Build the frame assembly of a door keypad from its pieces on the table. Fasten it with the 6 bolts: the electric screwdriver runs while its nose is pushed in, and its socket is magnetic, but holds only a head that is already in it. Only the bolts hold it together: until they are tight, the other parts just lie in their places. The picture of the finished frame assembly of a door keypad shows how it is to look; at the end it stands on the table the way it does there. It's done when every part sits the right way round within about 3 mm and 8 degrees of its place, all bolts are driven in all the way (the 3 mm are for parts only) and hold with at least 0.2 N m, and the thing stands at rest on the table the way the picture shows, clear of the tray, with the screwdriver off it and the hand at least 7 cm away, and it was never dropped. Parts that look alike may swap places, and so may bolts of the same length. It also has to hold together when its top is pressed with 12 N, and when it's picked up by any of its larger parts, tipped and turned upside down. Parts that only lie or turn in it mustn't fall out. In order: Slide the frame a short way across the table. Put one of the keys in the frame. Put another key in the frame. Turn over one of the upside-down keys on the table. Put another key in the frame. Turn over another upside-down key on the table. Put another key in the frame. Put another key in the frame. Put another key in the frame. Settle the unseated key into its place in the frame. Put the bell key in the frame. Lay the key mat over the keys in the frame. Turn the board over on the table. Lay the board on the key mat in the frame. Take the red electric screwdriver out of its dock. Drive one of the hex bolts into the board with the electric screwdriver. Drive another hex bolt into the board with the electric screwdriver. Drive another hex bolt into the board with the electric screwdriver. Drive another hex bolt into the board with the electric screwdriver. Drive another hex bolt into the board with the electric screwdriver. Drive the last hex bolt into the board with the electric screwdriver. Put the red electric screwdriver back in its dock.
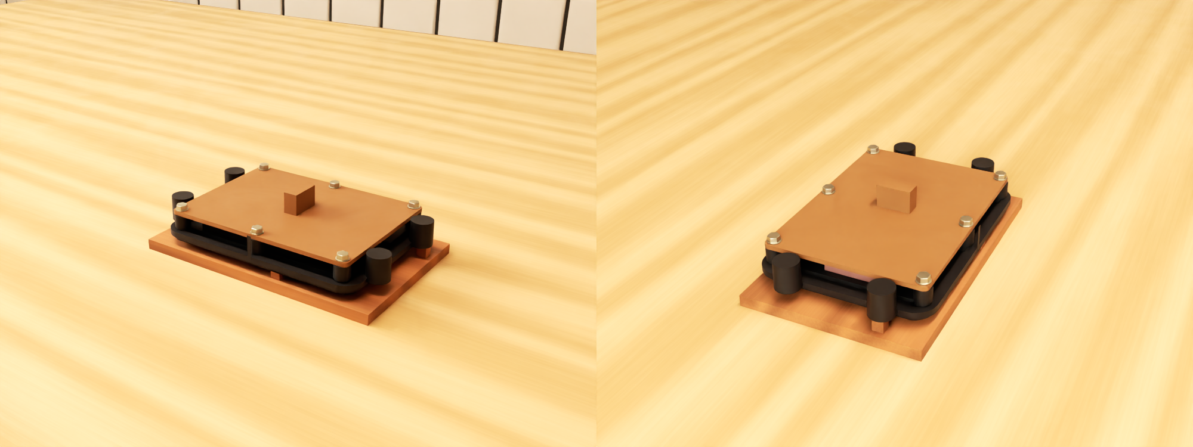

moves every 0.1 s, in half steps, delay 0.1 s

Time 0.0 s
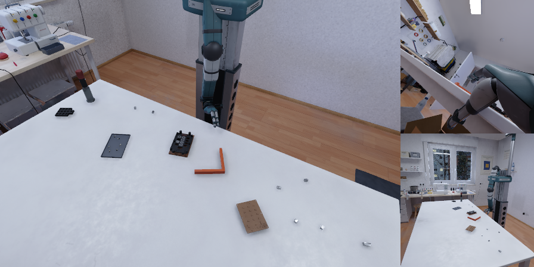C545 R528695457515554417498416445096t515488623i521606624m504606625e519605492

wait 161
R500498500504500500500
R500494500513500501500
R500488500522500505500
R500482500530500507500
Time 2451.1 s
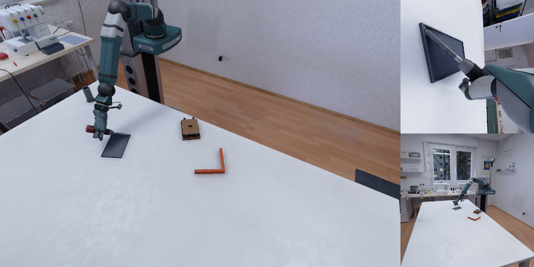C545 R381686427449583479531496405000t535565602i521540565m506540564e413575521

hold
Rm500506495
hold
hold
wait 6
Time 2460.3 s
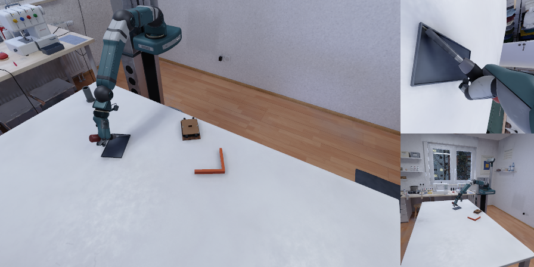C545 R387685417442580484552521417000t535565602i520540565m506540564e417584517

hold
hold
Ri502509494
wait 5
Rm500505494
hold
hold
hold
hold
Ri501510495m500506495
hold
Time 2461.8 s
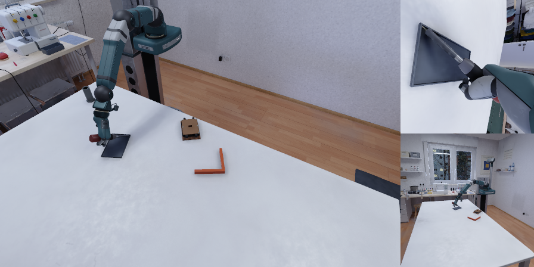C545 R387685417442580484552521417000t535565602i521540564m505540563e417584517

hold
hold
hold
hold
hold
hold
Rm501505495
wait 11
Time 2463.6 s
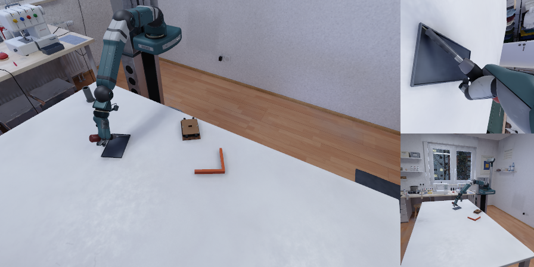C545 R387685417442580484552521417000t535565602i520540565m506540564e417584517

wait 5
Ri502509494
hold
hold
hold
hold
Ri501509494m500505495
hold
hold
hold
R496498501
R496496501
R496494501
R496494499
R496494499m500506495
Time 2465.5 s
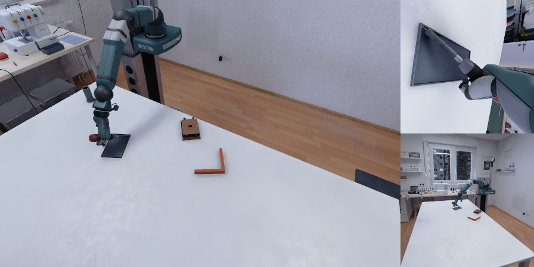C545 R387685417442580484552521417000t535565602i520540564m505540563e417583517

R498494501
R500494500
R499494498
R499494496
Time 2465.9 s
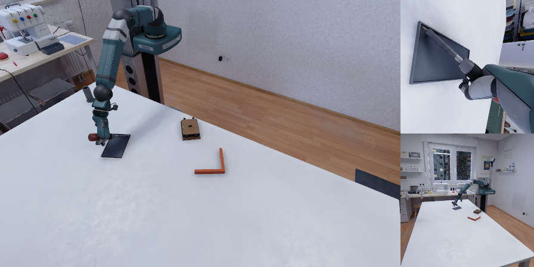C545 R386684417441579483552521417000t535565602i520540564m505540563e417583517

R501494496
R501494496
R499492496
Ri501510495
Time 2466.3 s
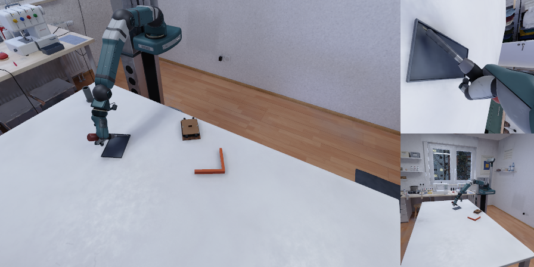C545 R385683416441579483552521417000t535565602i520540564m505540563e416583517

hold
R504498501501500497500m500506496
Ri501509494
hold
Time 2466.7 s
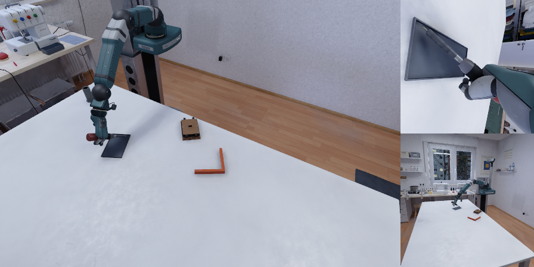C545 R385683416441579484551521417000t535565602i520540565m505540564e416583517

hold
hold
hold
hold
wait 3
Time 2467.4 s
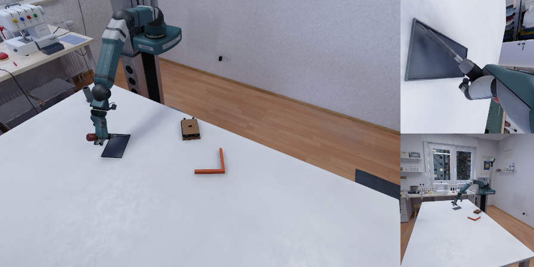C545 R385683416441579484551521417000t535565602i520540565m505540564e416583517

hold
Rm500505495
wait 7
Ri501509493m501506495
hold
hold
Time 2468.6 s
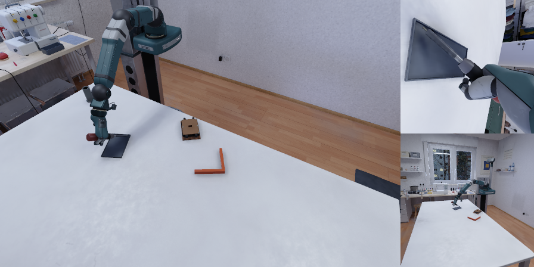C545 R385683416441579484551521417000t535565602i520540565m505540564e416583517

hold
hold
hold
Rm500506495
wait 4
Rm500506495
hold
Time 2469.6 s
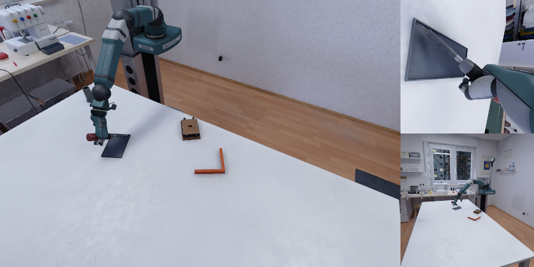C545 R385683416441579484551521417000t535565602i520540564m506540563e416583517

hold
Ri502509494
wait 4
Ri501509494m500506496
hold
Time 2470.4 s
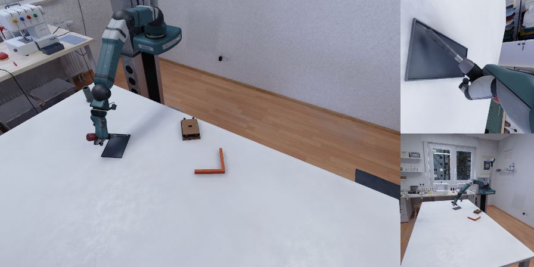C545 R385683416441579484551521417000t535565602i521540565m506540563e416583517

hold
hold
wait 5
Ri500509494
hold
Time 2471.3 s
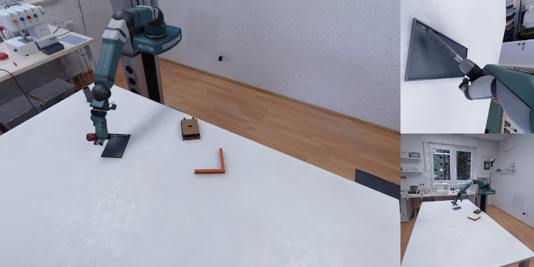C545 R385683416441579484551521417000t535565602i521540565m506540564e416583517

hold
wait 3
Ri502509494
hold
hold
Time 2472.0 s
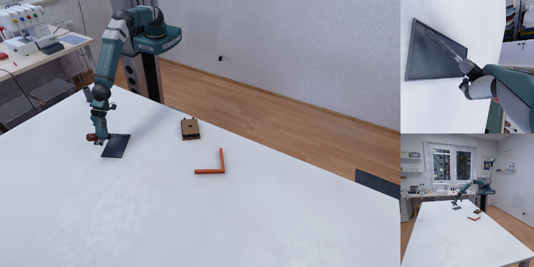C545 R385683416441579484551521417000t535565602i520540565m505540564e416583517

hold
hold
Ri501509493
hold
hold
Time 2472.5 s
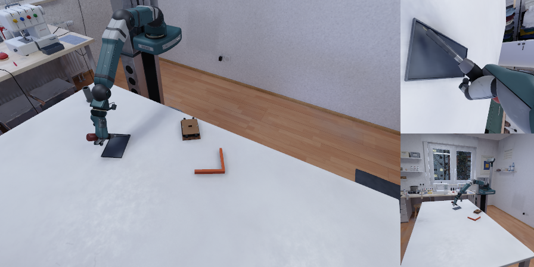C545 R385683416441579484551521417000t535565602i520540565m505540564e416583517

hold
Rm500506495
hold
hold
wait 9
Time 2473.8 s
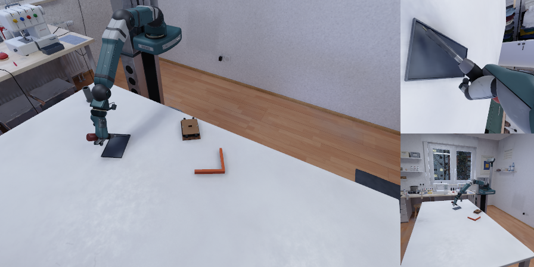C545 R385683416441579484551521417000t535565602i520540564m505540563e416583517

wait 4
Ri502509494m500506496
hold
hold
R502494499i501509494
R504480501
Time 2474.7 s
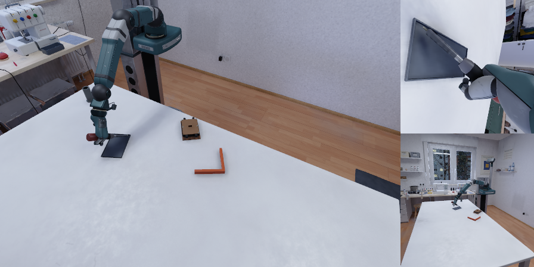C545 R385683416441579484551521417000t535565602i521540565m505540564e416583517

R513466502498498501500
R538462500492492503500
R561466500487486506500
R580466506484482510500
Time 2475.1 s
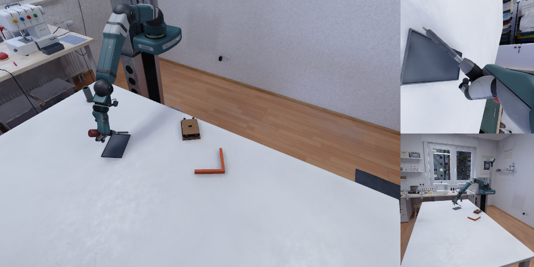C545 R390676415441577478554519418000t535565602i521540565m505540564e418578518

R591466513481478511500
R598468519479478512500
R599470523478478510500
R597468523478478510500
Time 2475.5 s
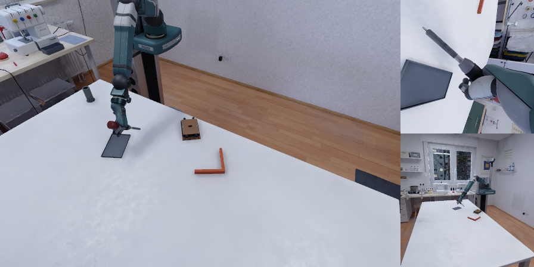C545 R409669418439567457566512425000t535565602i521540565m505540564e427566521

R598468525478478510500
R595468528478478510500
R592470534478478510500
R590472539478480510500
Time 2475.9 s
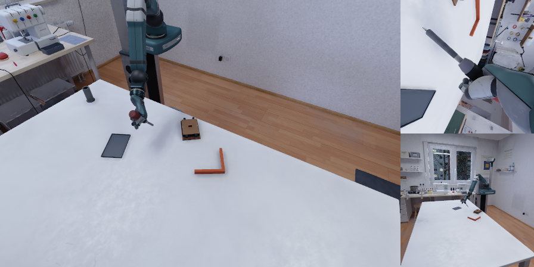C545 R430661423443553437576506436000t535565602i521540565m505540564e436558525

R588474541477480508500m501506495
R586474546477480508500i501509493
R582474552477480508500
R580474555475482507500
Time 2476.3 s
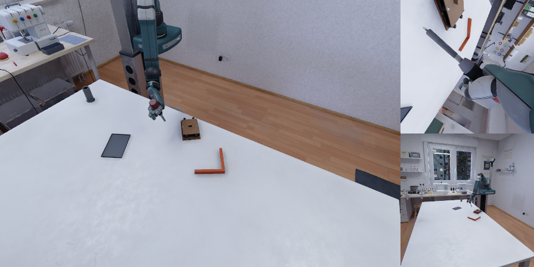C545 R449655432450537421585501447000t535565602i520540564m506540563e444554528

R579476557475482507500
R577478562475482507500m500506496
R574478565475482507500
R569480563474482505500
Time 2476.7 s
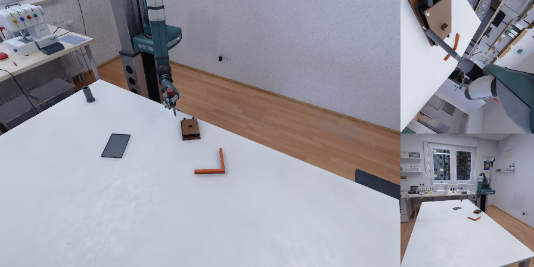C545 R466649445461518410591497460000t535565602i520540564m506540563e452552531

R560482557476484504500
R546488546482488504500
R528492533488492502500i500509494
R515498518494496500500
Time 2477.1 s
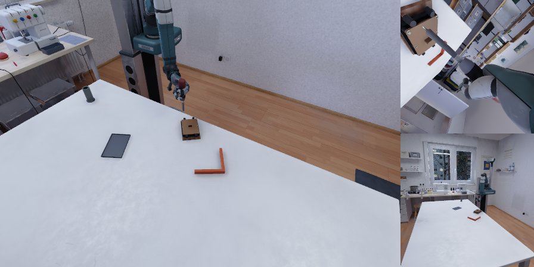C545 R478645456470502405595494470000t535565602i520540564m506540563e460554532

Rm500506496
Ri501509494
hold
hold
Ri502509494
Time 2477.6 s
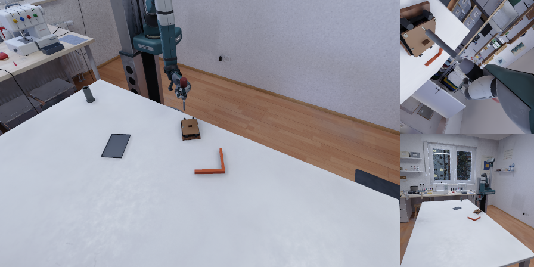C545 R479644458471500404596494471000t535565602i520540565m505540564e461555531

hold
hold
hold
hold
hold
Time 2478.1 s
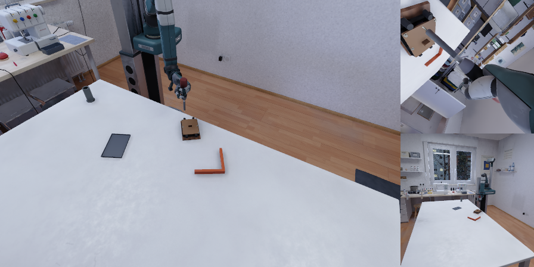C545 R479644458471500404596494471000t535565602i520540565m505540564e461555531

hold
hold
hold
hold
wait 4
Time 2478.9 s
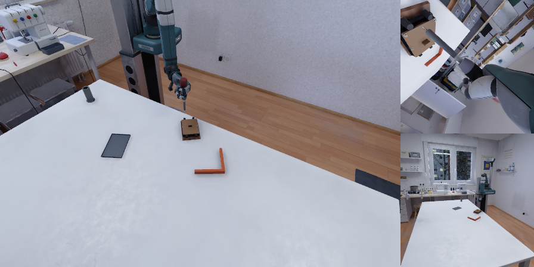C545 R479644458471500404596494471000t535565602i520540565m505540564e461555531

Rm500506495
hold
hold
hold
hold
hold
Rm500506496
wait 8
R499498498
R500500483
